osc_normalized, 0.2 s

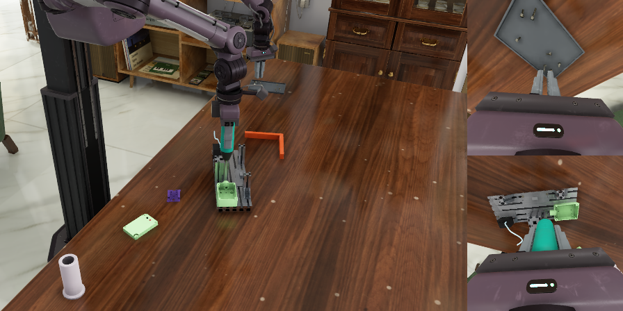R 504 -138 172, 0 -1 -100, 43 -90 1, 36. L 356 624 37, 0 0 -100, -68 -74 0, 8. Base. Camera 901 -1229 873, -27 79 -54, 93 35 4

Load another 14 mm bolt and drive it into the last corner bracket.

[0.000, 0.000, 0.000, 0.000, 0.000, 0.000, 0.52, 0.000, 0.000, 0.000, 0.000, 0.000, 0.000, 0.84, 0.000, 0.000, 0.000]
